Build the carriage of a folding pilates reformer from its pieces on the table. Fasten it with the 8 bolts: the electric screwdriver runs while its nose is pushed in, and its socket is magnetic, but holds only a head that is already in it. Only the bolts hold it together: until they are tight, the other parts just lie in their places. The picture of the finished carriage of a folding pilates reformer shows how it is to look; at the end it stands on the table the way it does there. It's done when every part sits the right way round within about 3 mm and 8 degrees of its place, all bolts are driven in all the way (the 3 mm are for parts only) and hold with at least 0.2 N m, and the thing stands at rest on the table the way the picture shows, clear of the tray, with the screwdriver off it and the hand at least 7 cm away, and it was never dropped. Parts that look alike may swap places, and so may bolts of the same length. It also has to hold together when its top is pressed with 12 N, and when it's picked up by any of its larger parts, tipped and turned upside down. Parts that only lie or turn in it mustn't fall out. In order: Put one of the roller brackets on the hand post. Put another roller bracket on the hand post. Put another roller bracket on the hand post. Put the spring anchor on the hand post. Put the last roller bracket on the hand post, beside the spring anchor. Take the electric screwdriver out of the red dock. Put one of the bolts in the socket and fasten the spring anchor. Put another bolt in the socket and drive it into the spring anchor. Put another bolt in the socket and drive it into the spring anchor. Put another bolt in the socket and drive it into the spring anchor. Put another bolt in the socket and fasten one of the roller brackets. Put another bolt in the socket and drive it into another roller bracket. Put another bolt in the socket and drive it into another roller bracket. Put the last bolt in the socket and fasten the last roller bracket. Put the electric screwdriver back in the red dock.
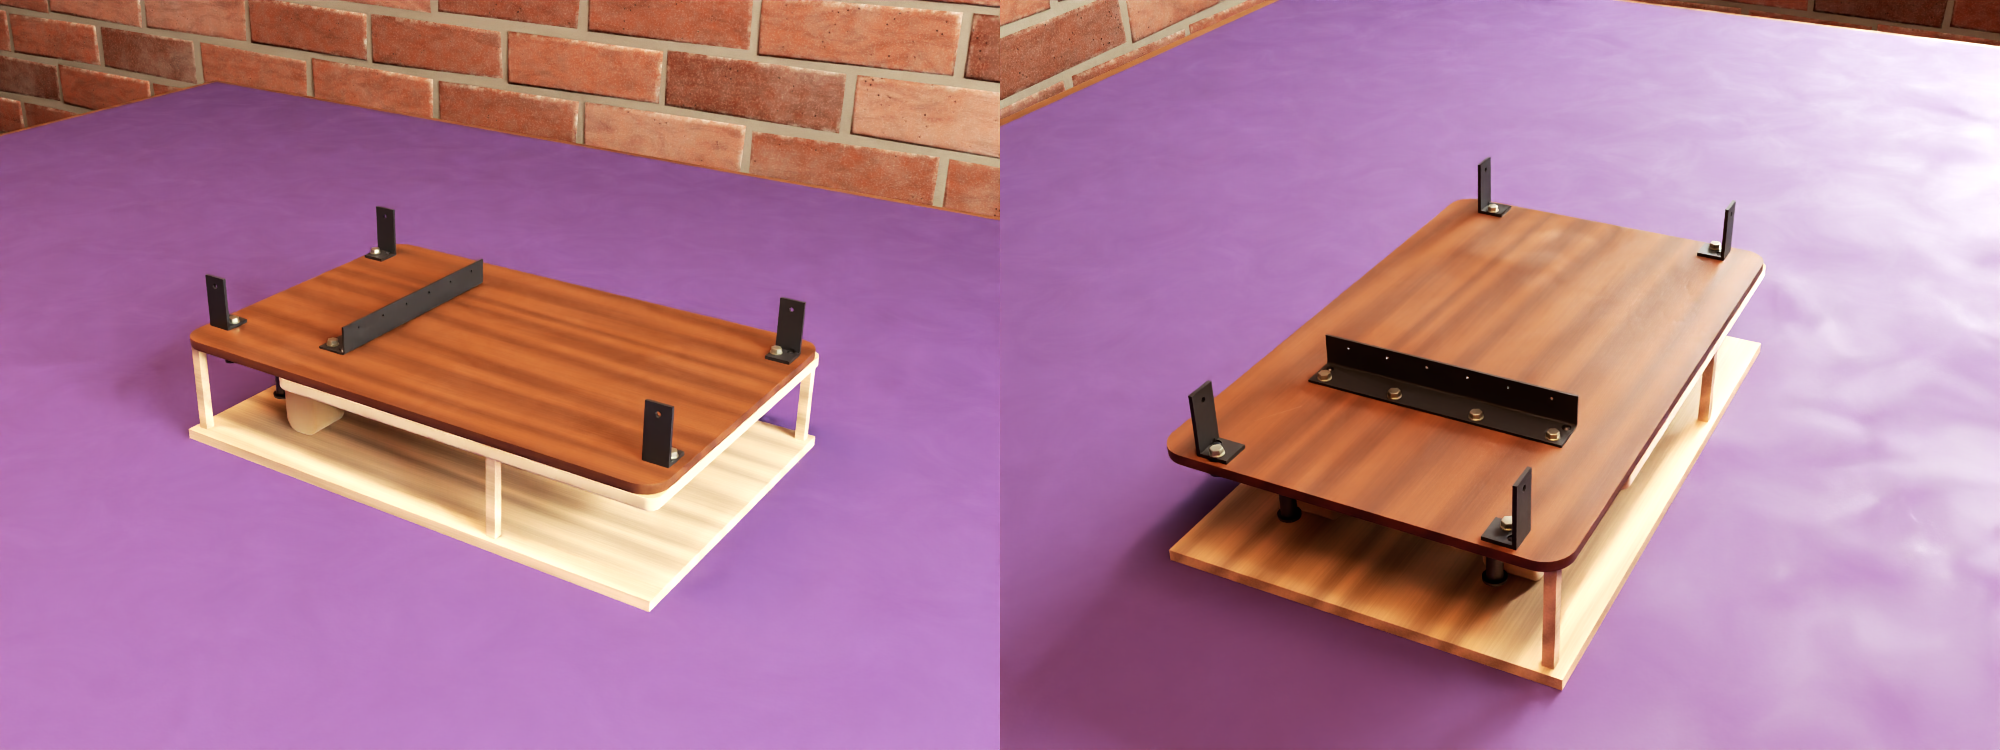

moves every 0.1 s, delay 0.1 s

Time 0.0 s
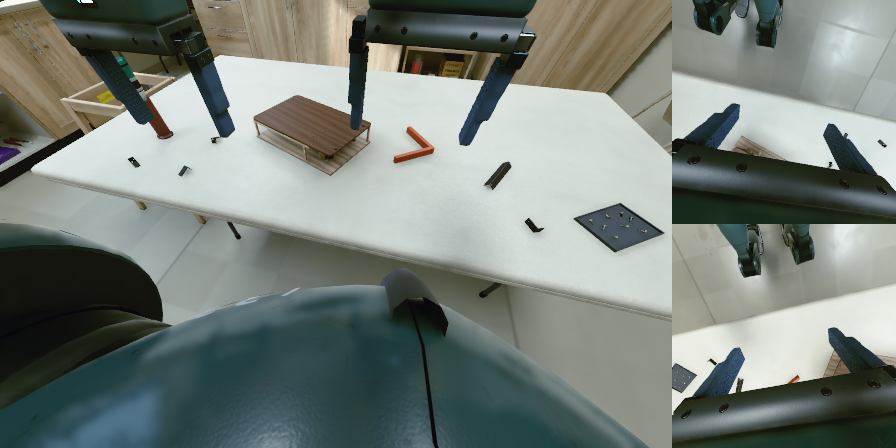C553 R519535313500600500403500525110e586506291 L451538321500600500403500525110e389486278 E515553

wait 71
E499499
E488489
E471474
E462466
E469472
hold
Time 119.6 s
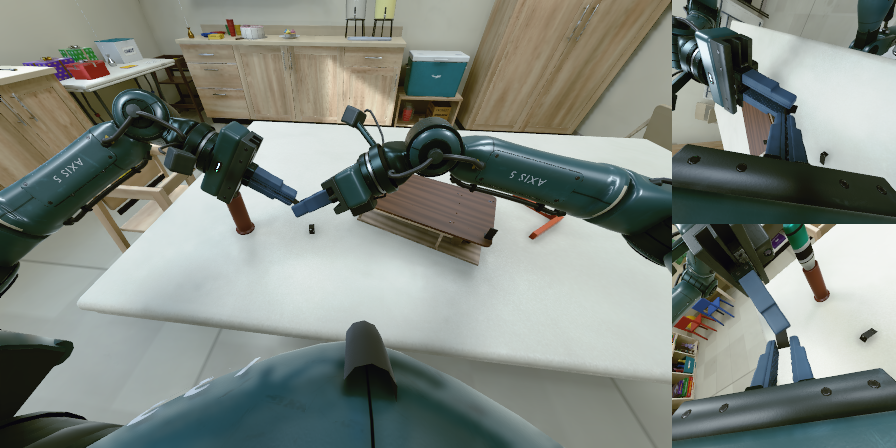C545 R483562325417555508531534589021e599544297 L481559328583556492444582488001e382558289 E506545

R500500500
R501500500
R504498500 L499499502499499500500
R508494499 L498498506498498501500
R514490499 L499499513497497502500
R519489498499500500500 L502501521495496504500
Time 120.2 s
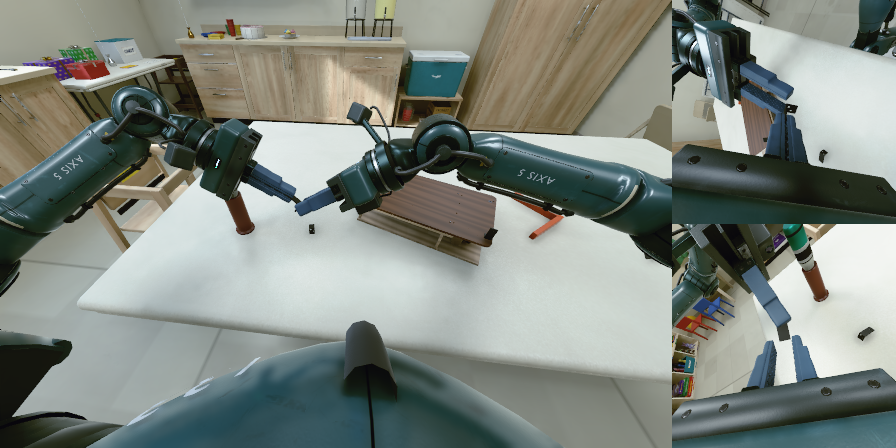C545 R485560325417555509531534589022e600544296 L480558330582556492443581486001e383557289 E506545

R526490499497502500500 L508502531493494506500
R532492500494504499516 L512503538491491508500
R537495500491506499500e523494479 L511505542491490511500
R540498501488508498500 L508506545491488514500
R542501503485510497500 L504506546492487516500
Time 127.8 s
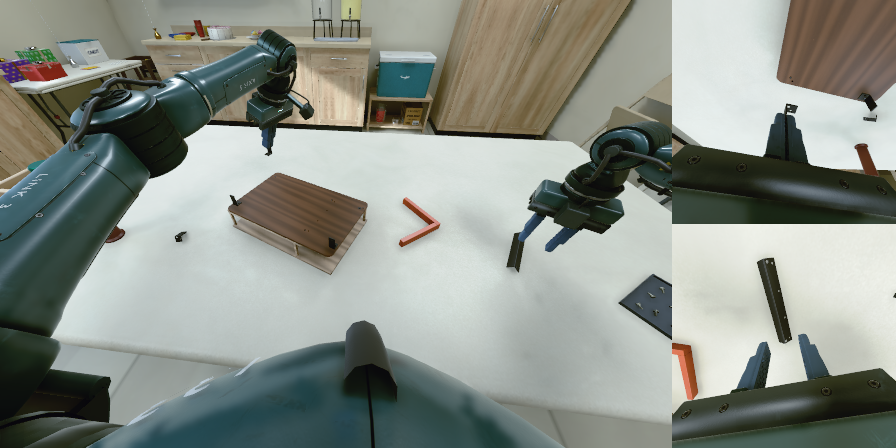C545 R605592332500600500581500441038e629537260 L452569398468593519451500413001e437528321 E506545

hold
hold
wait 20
R500502500 L500498500
R500506500 L500495500
R500510500 L501494500
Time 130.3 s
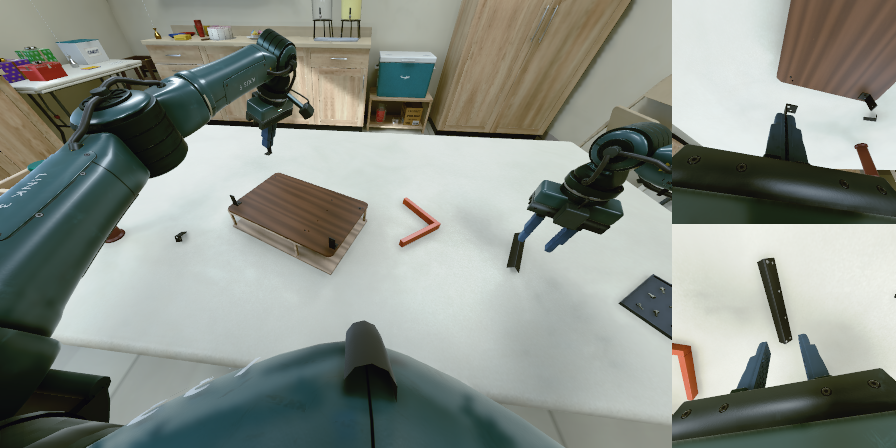C545 R605592332500600500581500441038e629537260 L452568398468593519451500413001e438528321 E506545

R500513500 L501497501
R500514500 L501506501
R500512500 L500519501
R499508500500501500500 L499529501
L499532501
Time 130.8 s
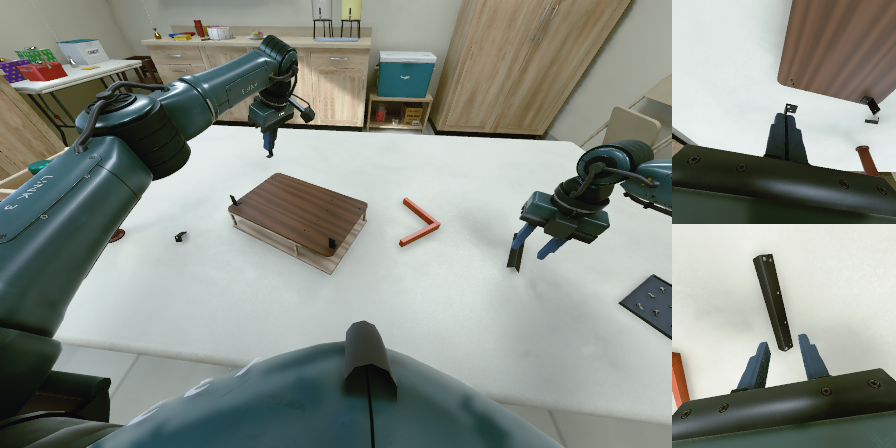C545 R605599332500600500581500441038e629539260 L452572399468593519451500413001e438529321 E506545

R500501500 L500528500
L500519500
L500510500
L500505500
L500501500
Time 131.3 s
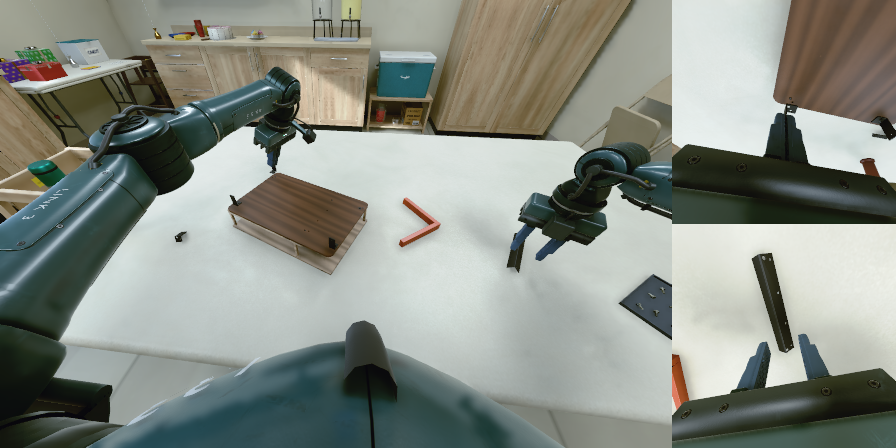C545 R605599332500600500580500440038e629539260 L452583399468593519451500413001e436536321 E506545

hold
hold
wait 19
L500502500
L499503500499500499500
L499505499
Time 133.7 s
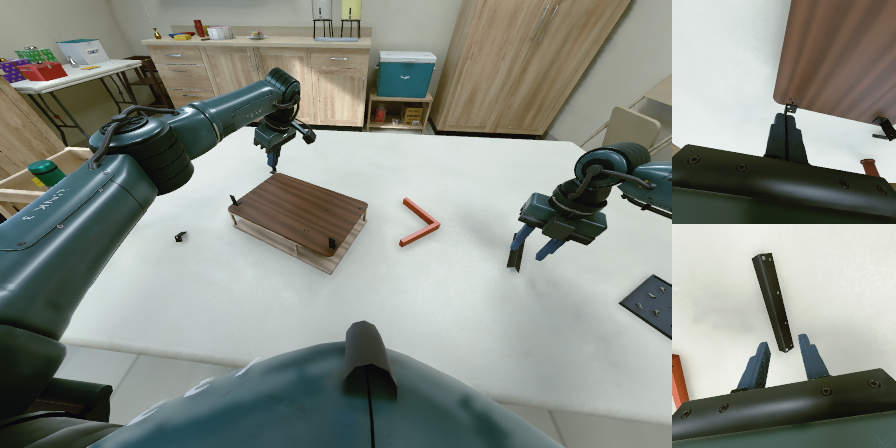C545 R605599332500600500580500440038e629539260 L452584399468593519451500413001e436536322 E506545

L500507499
L500506500
L500504500
L500503500
L499503500
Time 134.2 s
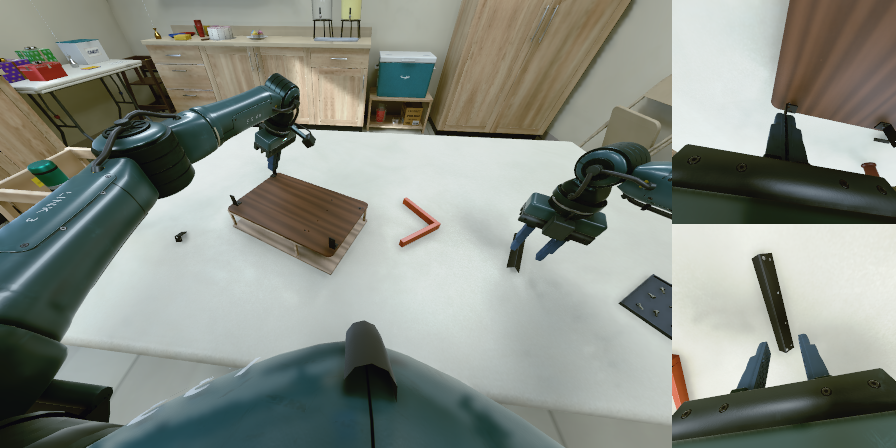C545 R605599332500600500580500440038e629539260 L452586399468593518451500413001e436537321 E506545

L500503500
L500502499
L500502500
L500502500
L500502500
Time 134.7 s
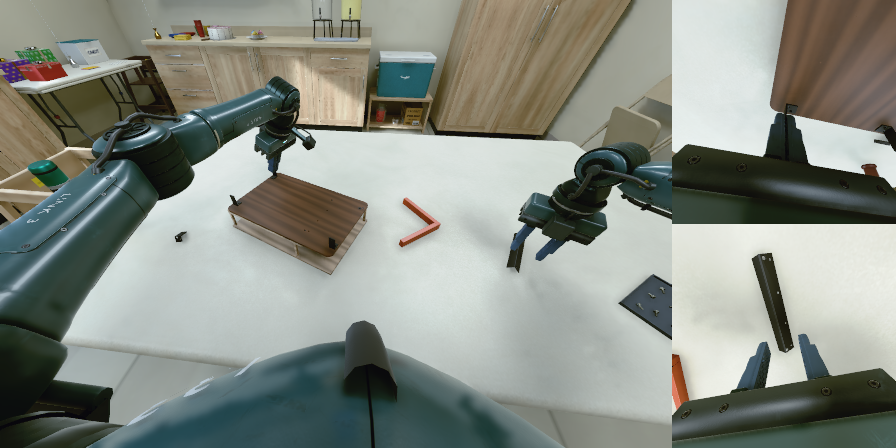C545 R605599332500600500580500440038e629539260 L452587399468593518451500413001e436538322 E506545

hold
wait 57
R500501501 L500502500500500500514
R500504501 L500502500500500500509
R500508501
R500513501500499500500
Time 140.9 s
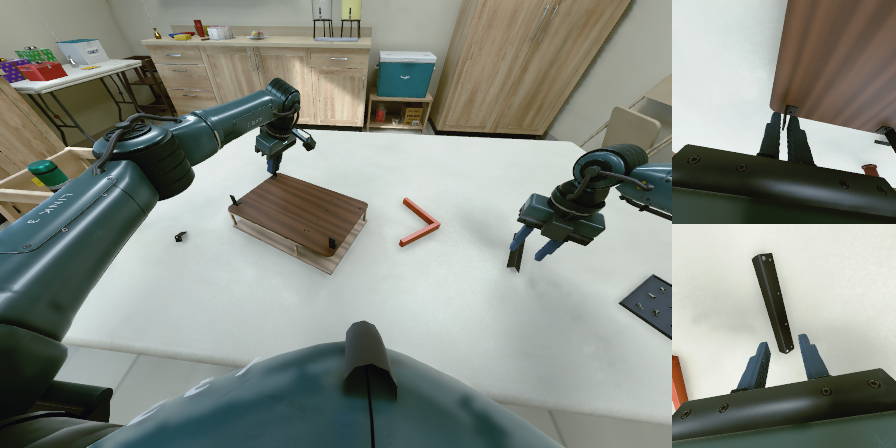C545 R605600332500600500580500440038e629539261 L452588398468593518451500413010e436538321 E506545

R500516502
R500518502
R500516502
R500513500
R500509500
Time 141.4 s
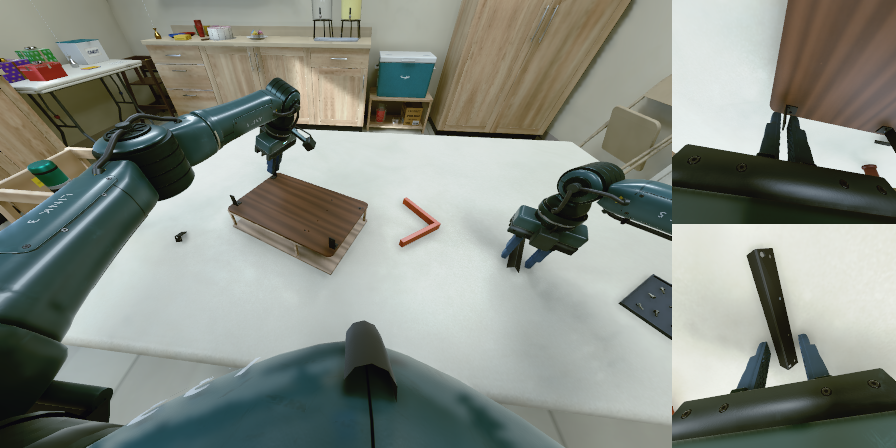C545 R605609333500600500581500441038e628542262 L452588398468593518451500413010e436538321 E506545

R500508500
R500509500
hold
R500509500500500500462
hold
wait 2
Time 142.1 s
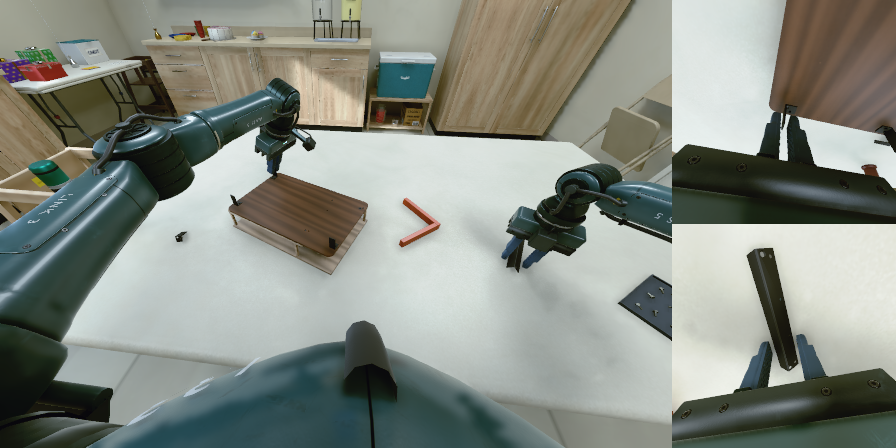C545 R605609333500600500581500441029e628542263 L452588399468593518451500413010e436538322 E506545

hold
hold
R500508499 L500499501
R500504499 L500496501
R499499499 L500492500
R498490499500500501500 L501485500499501500500
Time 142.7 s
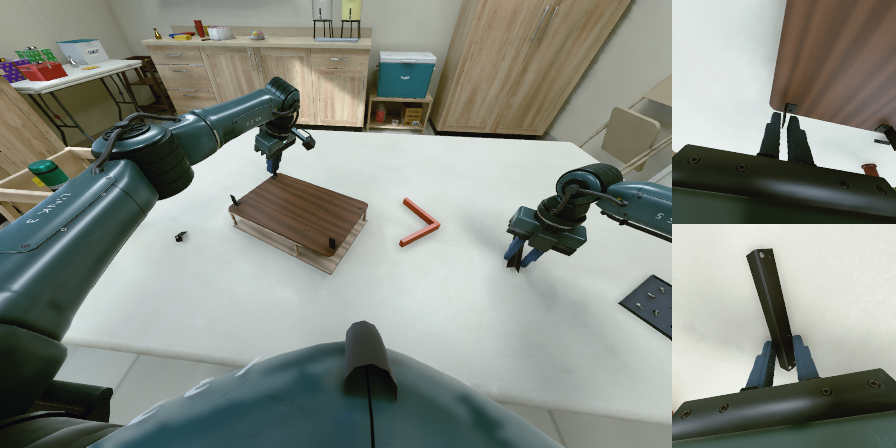C545 R605609333500600500581500441024e628542262 L452587399468593518451500413010e436538322 E506545

R495480499500499502500 L503480498499502498504
R488475500501498504500 L506479493498505495500
R478476500501497508500 L510481487496508491500
R468479500501495511500 L516485480495512486500
R460482501502493514500 L521488475494516482500
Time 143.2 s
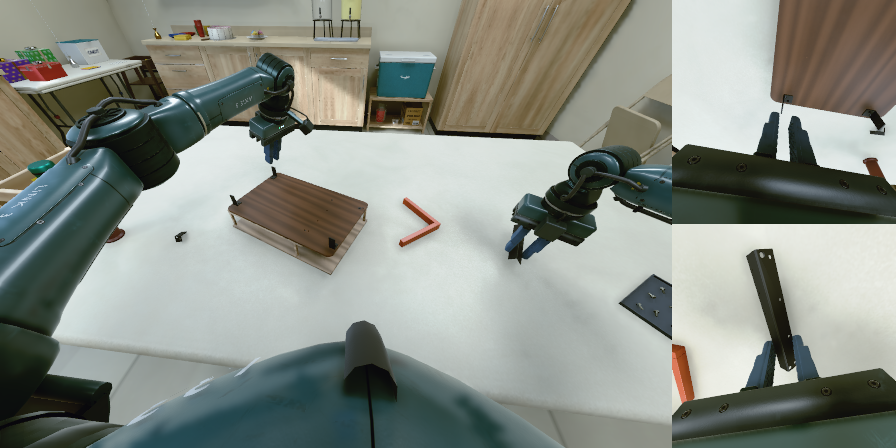C545 R600599333493600501582506443024e628540261 L454577395477596517444501417014e431533321 E506545

R455483502503493516500e499497503 L525491472494519479500
R453484502504493517500 L527492471495519478500
R452484501504493517500 L527493470497519478500
R452484501504493516500 L526493470498520477500
R453482502505494516500 L526492470500519476500
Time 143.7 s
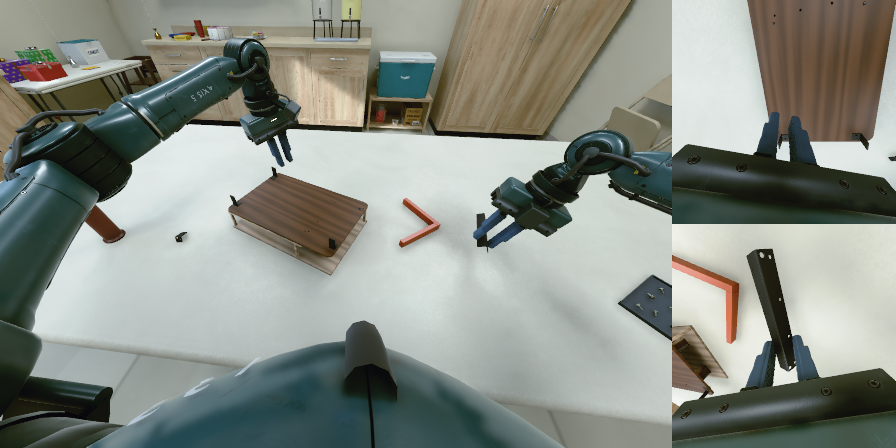C545 R575590333464593504583534456024e628540263 L468572380519598510423521439014e414537317 E506545

R454482501505494517500 L526490471501518476500
R453482501506494517500 L527489470503518476500
R453481501506494516500 L527489469505517476500
R454481501506494516500e495504510 L525489469506516475500
R454482500507495516500 L525488470507515475500
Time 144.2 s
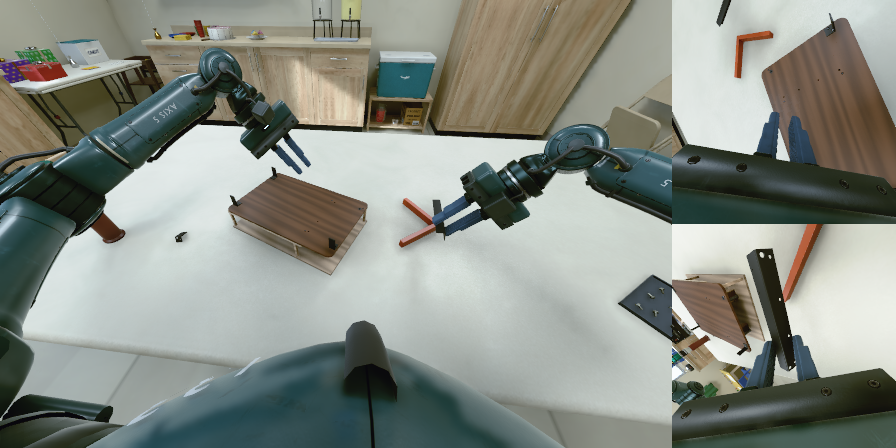C545 R549580334437577507573562470024e625543268 L482566364561580500424558469014e403548310 E506545

R454482501508495516500 L524487471509513475500
R454482501508495516500 L523486472509512475500
R455482501507496516500 L523490475508510478500
R457483501507497516500 L523494479507507483500
R461484501507497515500 L521498485505505488500
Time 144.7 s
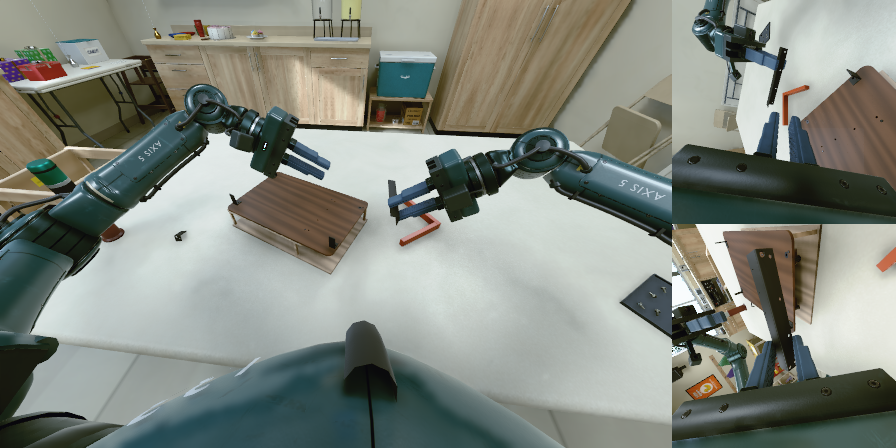C545 R523569334416554509553584486024e621547275 L495558348589546493454589497014e398562303 E506545

R468487501506498512500 L517501492503503493500
R478491501504499508500 L512503496501501497500
R487494500503499505500 L507502498
R494498500 L503501500
R499500500
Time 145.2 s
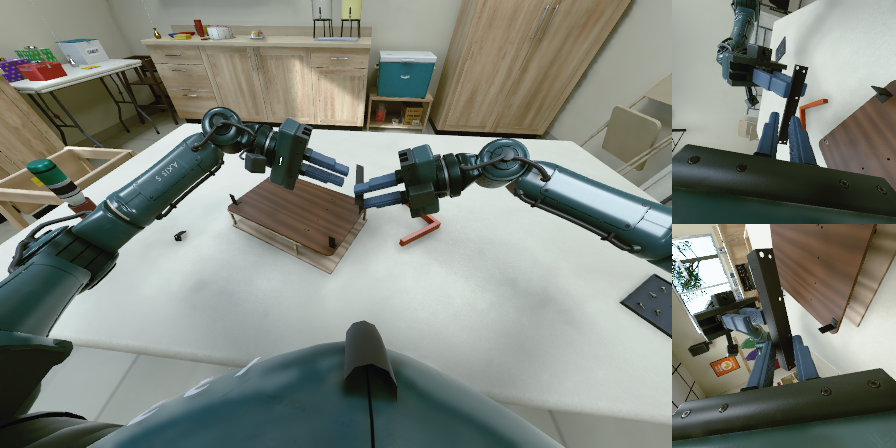C545 R508563334407536510536593497024e615553281 L503558344593535490465594504014e400567302 E506545

hold
hold
hold
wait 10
L502501499500500501500
L504502499500499502500
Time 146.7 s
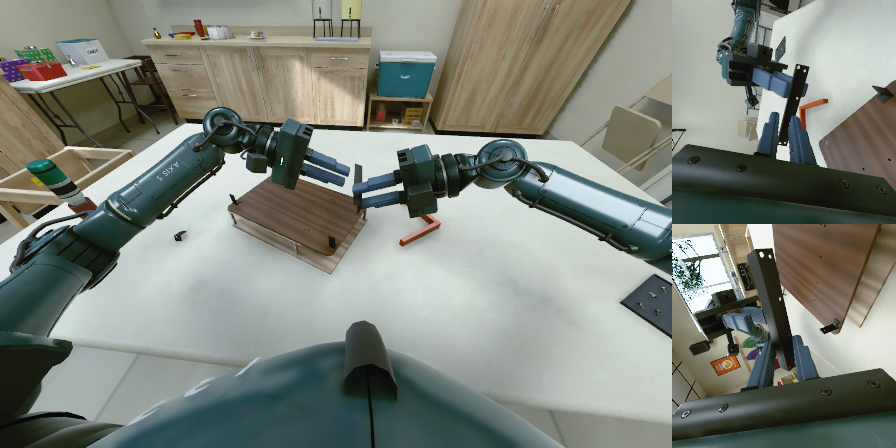C545 R508563334407536510535593497024e615553281 L504558344593535490465594504014e401567303 E506545

L507502498500499503500
L509503498500499503500
L510503498500500502500
L510504499500500502500
L507503500
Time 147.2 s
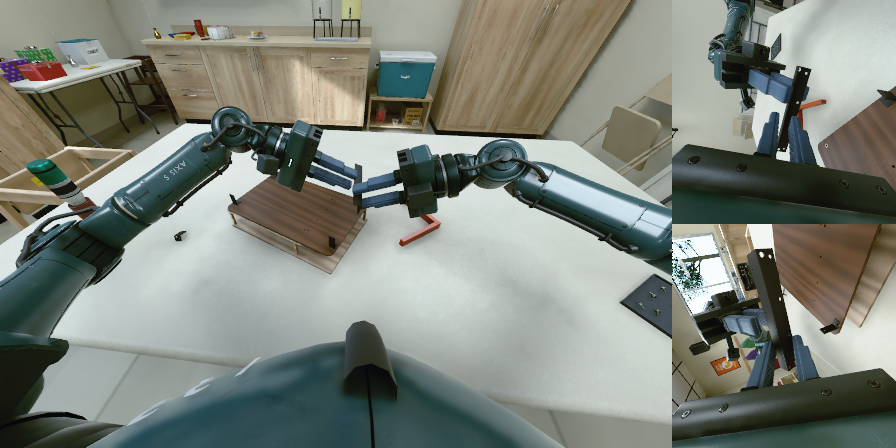C545 R508563334407536510535593497024e615553281 L507560343592539491461592503014e403566304 E506545

L504501500
hold
hold
L500500500500500500495
hold
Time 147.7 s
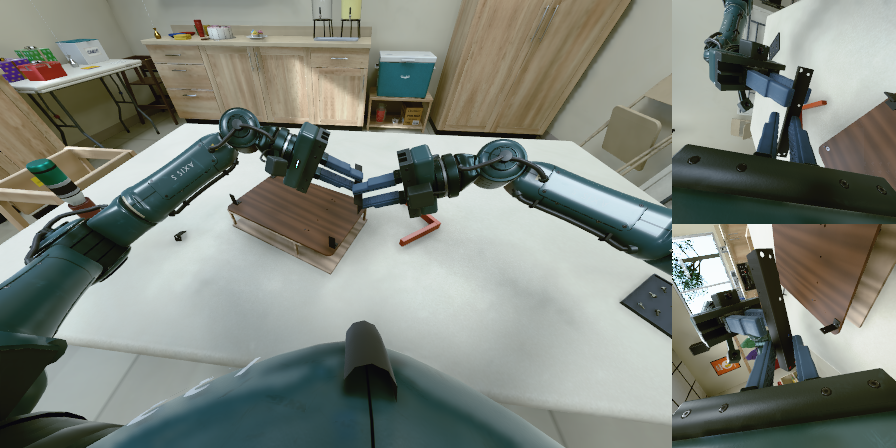C545 R508563334407536510535593497024e615553281 L510560343591540492460592503014e404566305 E506545

hold
L500500500500500500497
hold
L500500499500500499497
hold
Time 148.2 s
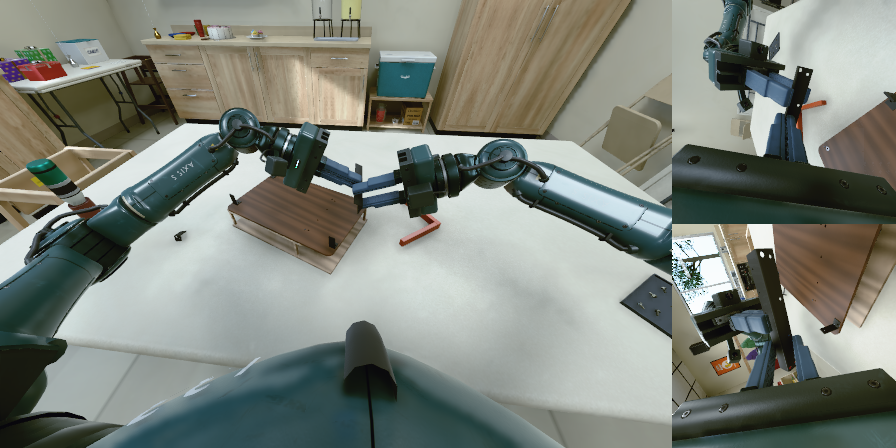C545 R508563334407535510535594497024e615553281 L510560343591540492460592503001e404566305 E506545

hold
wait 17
R500500500500500500514
R500500500500500500508
hold
L500500501
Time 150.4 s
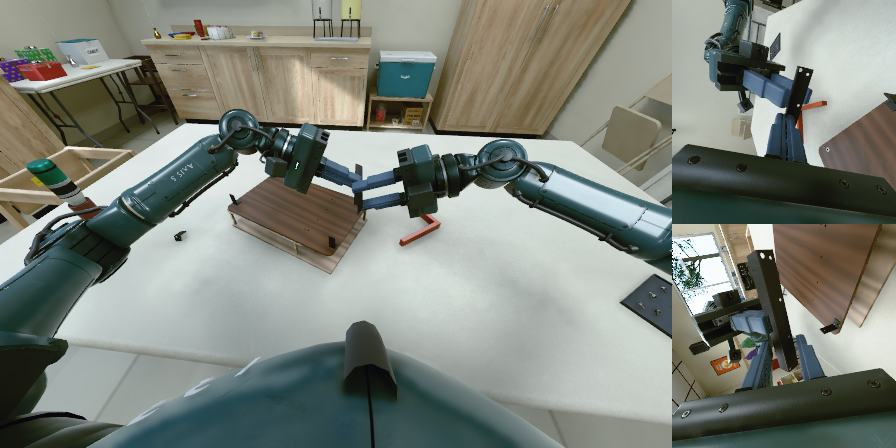C545 R508563334407535510535593497036e615553281 L510561343591540492460592503000e404566305 E506545

R501500500 L499499501500500501500
R504498499 L497498501499499501500
R510496499 L494497502495497503500
R516494498 L492495503490495506500
R520492498 L491494505485492509500
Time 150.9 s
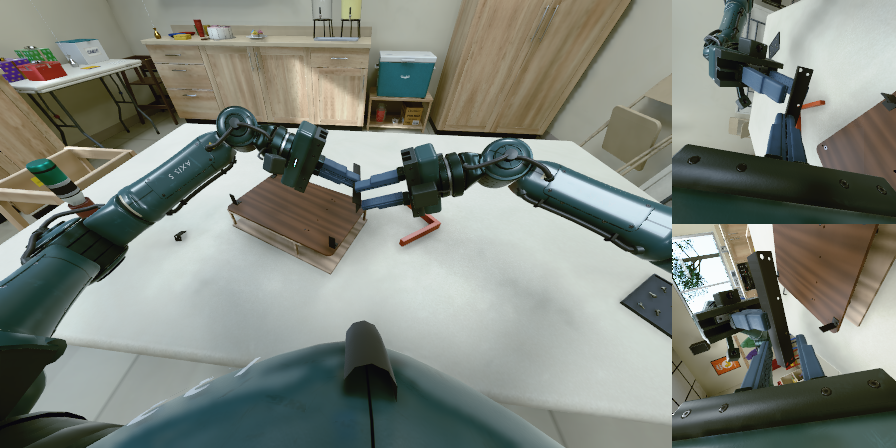C545 R510562334407536510535593497032e616553279 L508560343591542492458591499000e403565305 E506545

R522492498 L490493506481488512500
R518493499 L490494506478486513500
R512495499 L491496505477484514500
R507497499 L492498505478483514500
L492498506479482514500
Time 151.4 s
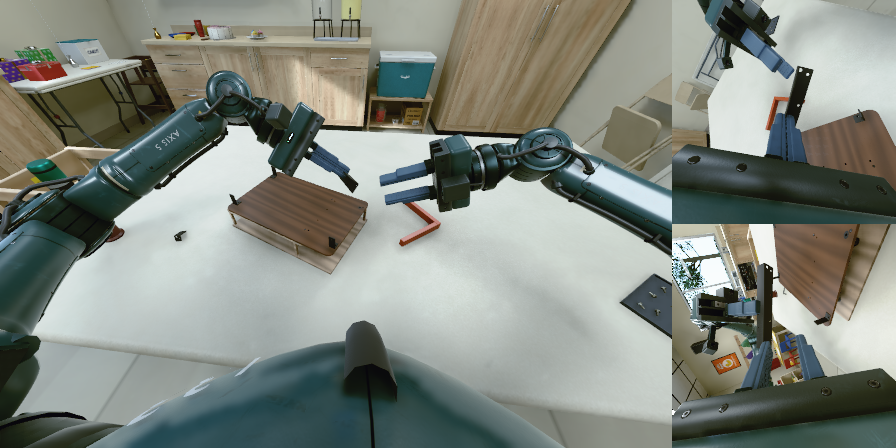C545 R520558333407535510535593497032e621551274 L503557346581558493445572457000e403554309 E506545

L492500506480481514500
L491501506481480514500
L491502506482479514500
L491502506482478514500
L491502506483477513500
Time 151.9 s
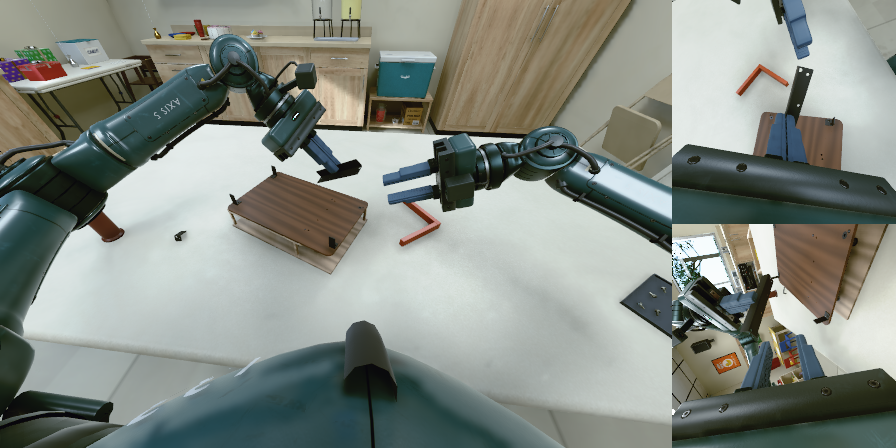C545 R520558333407535509535593497032e621551273 L498557349565576495455533417000e406544312 E506545

L491502506485476513500
L491501506487475514500
L491501506487475514500
L490502506488474513500
L491502505490474513500e508483502
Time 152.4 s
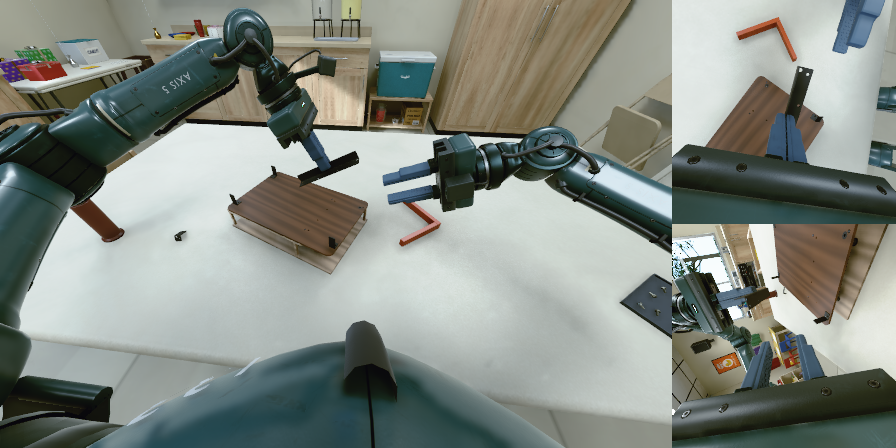C545 R520558333407535509535593497032e621551273 L493558352546589497494499400000e410535315 E506545

Re500497500 L491502505491473513500
L491503506492473513500
L491508506494473512500
L490515506495472512500
L490522505496472512500
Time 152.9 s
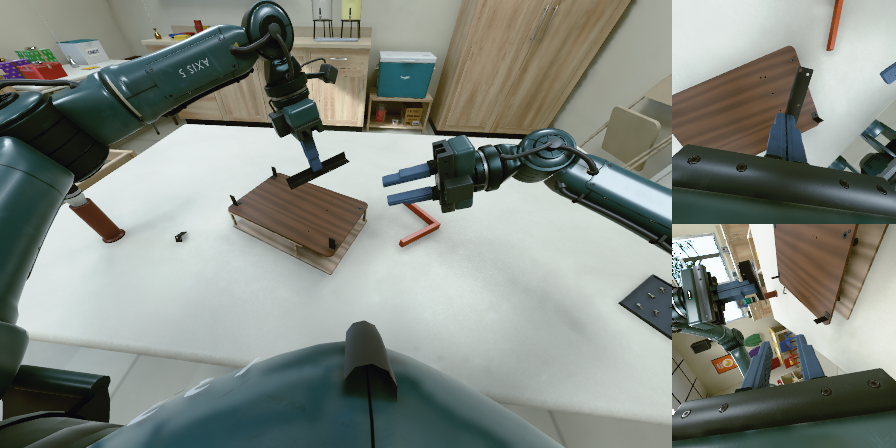C545 R520558333407535509535593497032e621551273 L488561355524597499546488412000e415528316 E506545

L491529505497472512500
L493533505498475511500
L494534505499480509500
L495531504500486506500
L497527502500493503500
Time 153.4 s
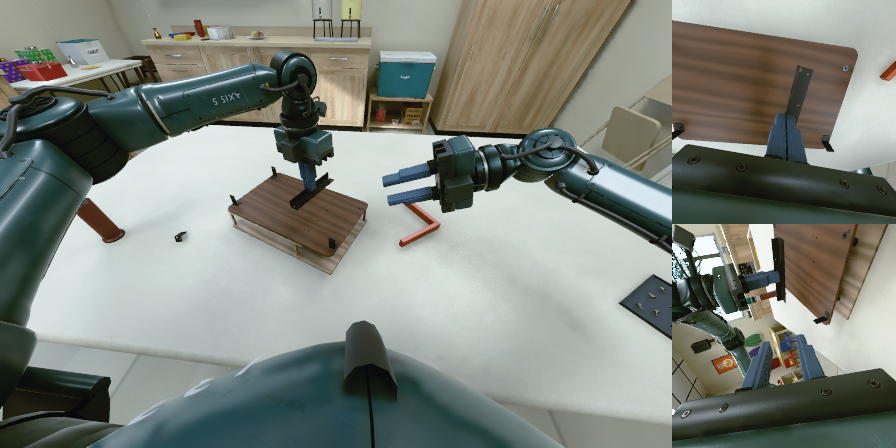C545 R520558333407536509535593497032e621551273 L484577358503600500583497445000e419530318 E506545

L498520501500497501500
L499513500
L499507500
hold
L500500500
